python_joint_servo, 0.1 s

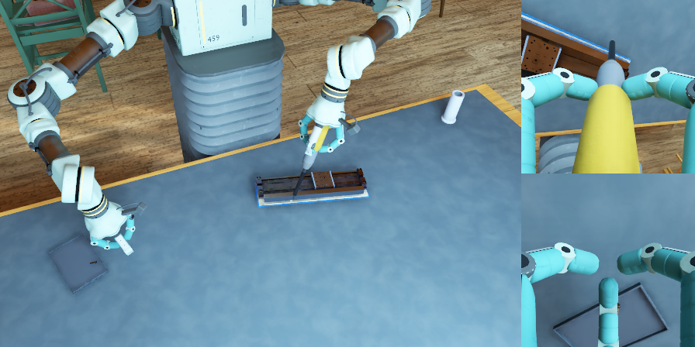R joints 64 62 -73 82 -119 91 -147, 508 -420 48, 5 19 -98, 74 -67 -9, 19, tips 0 -18 132, 15 9 133, -15 9 133. L joints 105 34 -107 105 -100 71 2, 512 82 202, 11 -30 -95, 67 -69 29, 24, tips 0 21 132, 16 -9 132, -18 -10 131. Torso joints 340. Base. Camera 1218 -331 986, -63 24 -73, 36 93 0
right.servo_j([1.115, 1.075, -1.268, 1.426, -2.075, 1.590, -2.566])
right.gripper.move(0.019)
right.move_thumb(0.000, -0.018, 0.132)
right.move_index(0.015, 0.009, 0.133)
right.move_middle(-0.015, 0.009, 0.133)
left.servo_j([1.827, 0.590, -1.863, 1.829, -1.737, 1.235, 0.027])
left.gripper.move(0.024)
left.move_thumb(0.000, 0.021, 0.132)
left.move_index(0.016, -0.009, 0.132)
left.move_middle(-0.018, -0.010, 0.131)
torso.move(0.340)
base.move(0.000, 0.000, 0.000)

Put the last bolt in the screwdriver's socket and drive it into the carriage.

right.servo_j([1.164, 1.082, -1.334, 1.315, -2.140, 1.629, -2.683])
right.gripper.move(0.025)
right.move_thumb(0.000, -0.021, 0.132)
right.move_index(0.018, 0.011, 0.133)
right.move_middle(-0.018, 0.010, 0.133)
left.servo_j([1.933, 0.597, -1.954, 1.954, -1.870, 1.282, -0.087])
left.gripper.move(0.010)
left.move_thumb(0.001, 0.007, 0.122)
left.move_index(-0.004, 0.004, 0.115)
left.move_middle(-0.003, -0.001, 0.120)
